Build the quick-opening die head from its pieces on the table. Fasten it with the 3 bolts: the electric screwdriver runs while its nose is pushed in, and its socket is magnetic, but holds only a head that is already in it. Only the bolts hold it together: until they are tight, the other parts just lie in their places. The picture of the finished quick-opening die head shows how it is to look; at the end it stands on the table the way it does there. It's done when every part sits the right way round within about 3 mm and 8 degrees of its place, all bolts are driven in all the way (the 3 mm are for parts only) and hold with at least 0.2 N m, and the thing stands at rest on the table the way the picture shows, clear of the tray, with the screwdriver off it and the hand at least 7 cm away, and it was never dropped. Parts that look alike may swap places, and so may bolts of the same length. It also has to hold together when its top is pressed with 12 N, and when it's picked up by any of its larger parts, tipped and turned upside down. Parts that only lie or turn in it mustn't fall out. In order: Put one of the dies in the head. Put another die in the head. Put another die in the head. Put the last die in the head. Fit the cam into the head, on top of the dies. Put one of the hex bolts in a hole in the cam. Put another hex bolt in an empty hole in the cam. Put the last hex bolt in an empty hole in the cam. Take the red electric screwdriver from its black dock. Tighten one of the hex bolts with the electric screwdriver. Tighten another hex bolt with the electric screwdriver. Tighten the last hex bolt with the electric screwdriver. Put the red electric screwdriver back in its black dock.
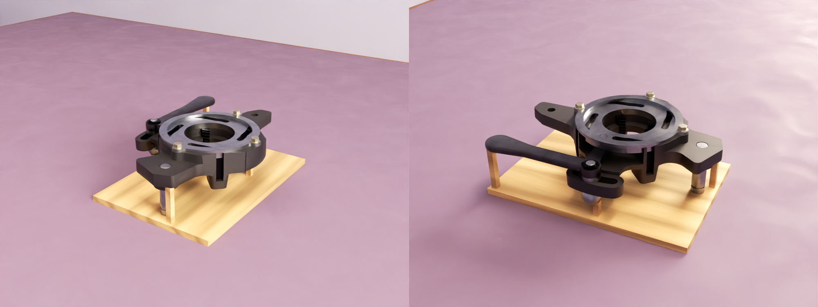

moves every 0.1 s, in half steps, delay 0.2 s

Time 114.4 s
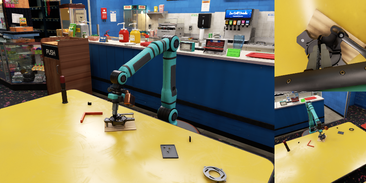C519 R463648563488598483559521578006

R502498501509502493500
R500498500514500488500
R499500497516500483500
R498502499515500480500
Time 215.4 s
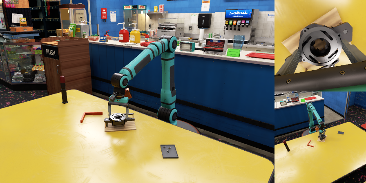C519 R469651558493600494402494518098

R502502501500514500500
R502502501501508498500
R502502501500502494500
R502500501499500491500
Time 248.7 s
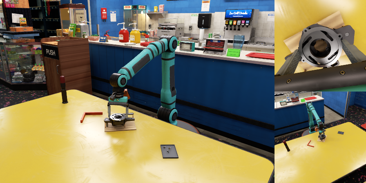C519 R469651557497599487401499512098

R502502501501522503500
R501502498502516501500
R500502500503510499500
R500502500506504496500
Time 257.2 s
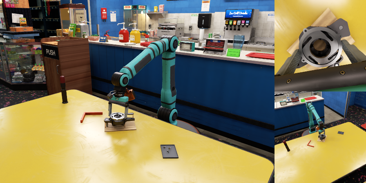C519 R469649557492599487408497538098

R502506501497500503500
R503508499
R504506500497498501500
R504506500499496502500
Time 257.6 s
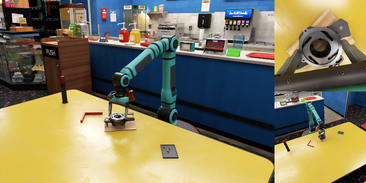C519 R469650557490598485408497538098

R503506499499492502500
R502504501499490502500
R502504501499488502500
R503504503498488504500
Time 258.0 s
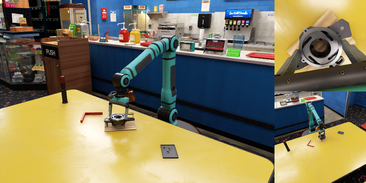C519 R469651557491598484407497537098

R503504503500486504500
R501504503500486504500
R501506503504488500500
R500506504510494496500
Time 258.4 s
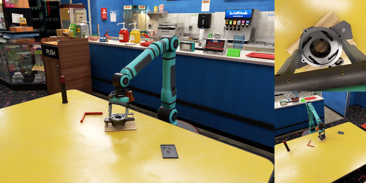C519 R469651557492598482405498532098

R500506504514498493500
R500504504514496493500
R498504504511496494500
R497502501511498494500
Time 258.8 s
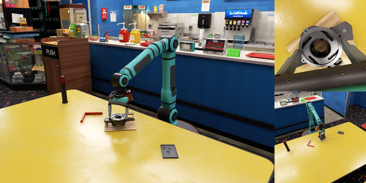C519 R469651557494599484404499527098

R497502501510500496500
R500504500510502496500
R500504500510504498500
R502504501510504498500
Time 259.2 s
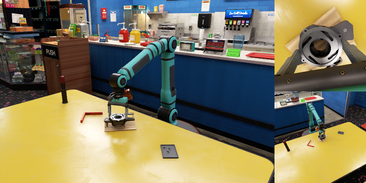C519 R469651557498600491404501526098

R502502501508502497500
R500502500
R500502500502498496500
hold
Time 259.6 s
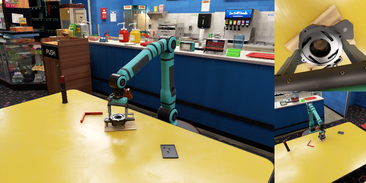C519 R469651558499600496404500528098

R500504500
hold
hold
hold
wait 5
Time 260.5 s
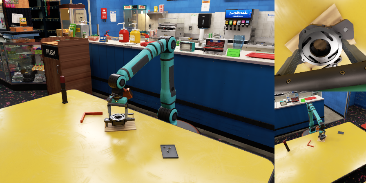C519 R469651558500600497404501527098

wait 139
R500504500498500499514
hold
hold
hold
hold
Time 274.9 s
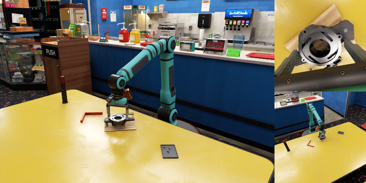C519 R469652557500600497404501528110

hold
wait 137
R502486501
R502470501500498500500
R509454495500488500500
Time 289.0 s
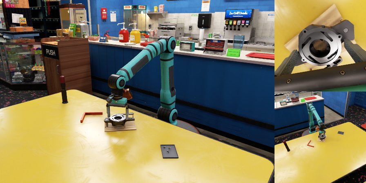C519 R469652557500600497404501527110

R521446487500472500500
R535458473500448500500
R549476460500426500500
R560494449500410500500
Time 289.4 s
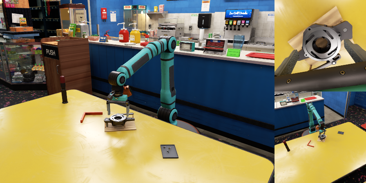C519 R470646556500600497402501520110

R565502443500400500500
R570504440500396500500
R570504440500394500500
R569504442500394500500
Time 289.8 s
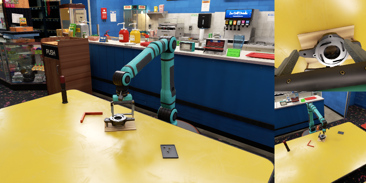C519 R479645549501600498404501474110

R567504443500394500500
R567504443500394500500
R567504443500394500500
R567504443498396499500
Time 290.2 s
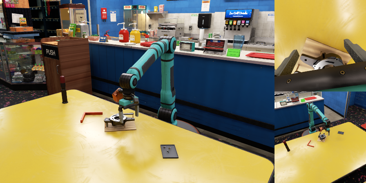C519 R489646539502600499433501426110

R567504443498396499500
R568504441498396499500
R568504441497394501500
R568506441497394501500
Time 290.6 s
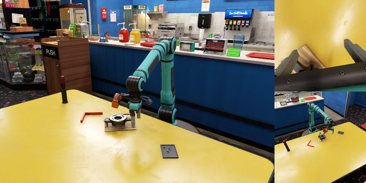C519 R499647530502600500483500402110

R568506441498394499500
R568506441498396499500
R568506440498396499500
R570506440498396499500
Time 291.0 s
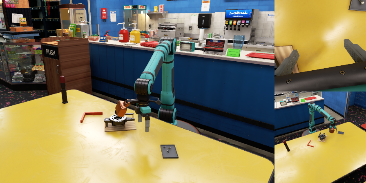C519 R509648521501600500538500408110

R570504440498394499500
R568502441498394499500
R566504441498394499500
R566506441498394499500
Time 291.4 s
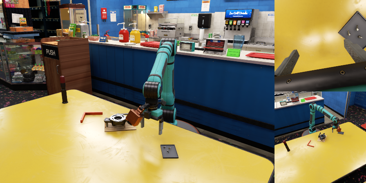C519 R520649512500600500582500442110

R567504443498396499500
R565504447499402497500
R559504453499410497500
R545510465499430497500
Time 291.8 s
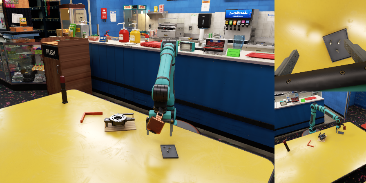C519 R530650502500600500600500495110

R531518478498454499500
R517518490498476499500
hold
hold
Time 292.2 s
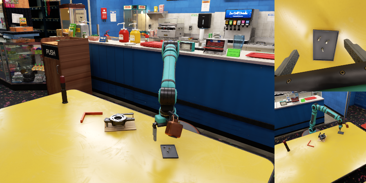C519 R537653496500600499595500533110

hold
R499498502500500500500
hold
hold
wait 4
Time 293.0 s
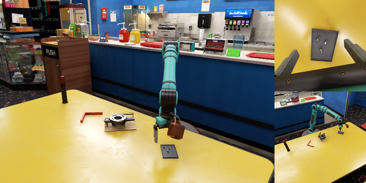C519 R538654496500600499594500534110

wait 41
R499496502498500499460
R500496500491500496460
R500498496478502491460
R503504488457504484460
R503508482438506478460
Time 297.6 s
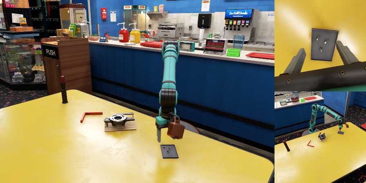C519 R538653496501600497594500534070

R507512477423508472470
R505512478416508472500
R501512481424508475500
R498512484432508481500
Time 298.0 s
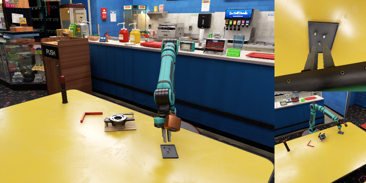C519 R539655493512594467595499531013

R496514488445508486500
R498522490461508490500
R497526497474506494500
R498522499
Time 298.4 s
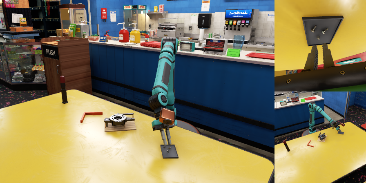C519 R539658490519573435596500527013

hold
hold
hold
hold
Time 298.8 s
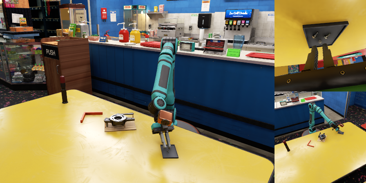C519 R538661490519569430597500526013

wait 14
R503504499
R505512493
R506518490
R505518487
R504512491
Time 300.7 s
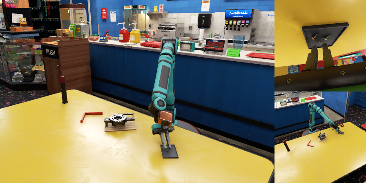C519 R539662489519569430597500526013

hold
hold
hold
R499498502498498499487
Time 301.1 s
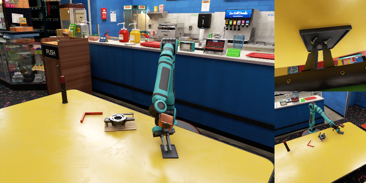C519 R540664487519569430597500526013

hold
hold
R501498503500500500500
hold
hold
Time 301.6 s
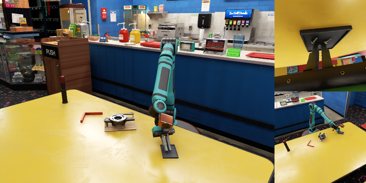C519 R539664487519569430596500527008

hold
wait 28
R500496500
R500482500
R497466501502502501500
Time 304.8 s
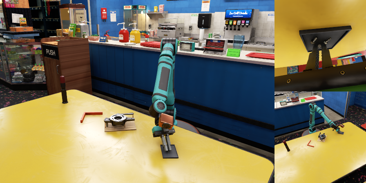C519 R540664488519569430596500526008

R482446512506510502500
R466434525512518503500
R446442542520530504500
R431454556526540504500
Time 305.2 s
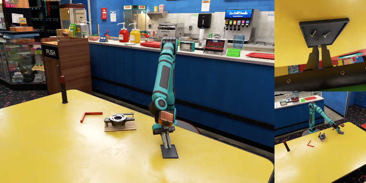C519 R539660488517570431597500524008

R417470569533548503500
R402476580540556503500
R390478587543560501500
R384478591546564498500
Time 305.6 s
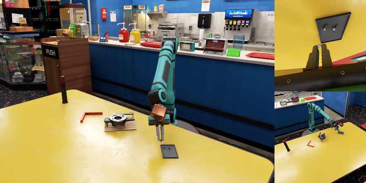C519 R527653498502581441600498502008

R384478592545566495500
R385480595545566491500
R384480597545566486500
R387480596544566482500
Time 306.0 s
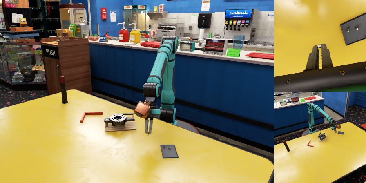C519 R510650511490592463595498468008

R387480594542566476500
R389480590541564474500
R389480590538564470500
R391480591535564469500
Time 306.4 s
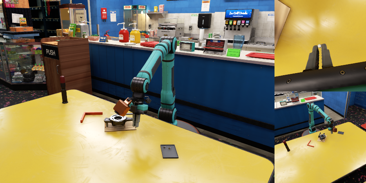C519 R495647524491598484581498441008

R390480593532564466500
R393480592527564461500
R391482591523562460500
R391486591519562458500
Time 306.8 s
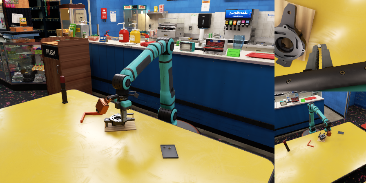C519 R478645537506600502556498417008

R400492584516558461500
R414502571512548466500
R438516550509536473500
R462528530
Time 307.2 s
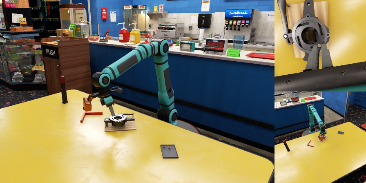C519 R462643551529596506526498403008

R481530514501510492500
hold
hold
hold
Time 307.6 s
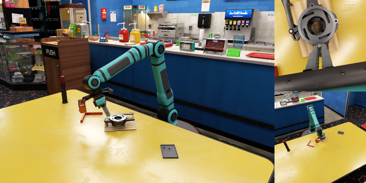C519 R455647556538592505514499401008

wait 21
R504500500500502500500
R506502500501502498500
R506504500
hold
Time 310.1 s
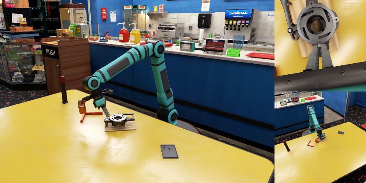C519 R455648556538592504513499401008

R504502502
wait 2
R506502500
R506500500
hold
R506500500
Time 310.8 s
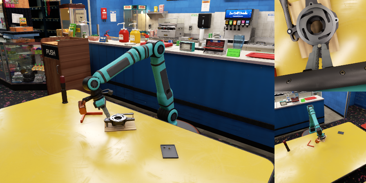C519 R455648556539592504513499401008

R506500502501500498500
R504502502500500494500
R502502501501500492500
R502500501501500487500
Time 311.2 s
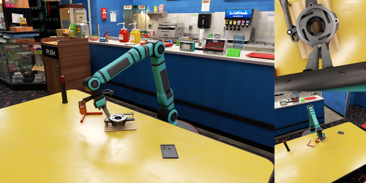C519 R456649556539592504513499401008

R502500501501500487500
R502502501502500490500
hold
R502504501
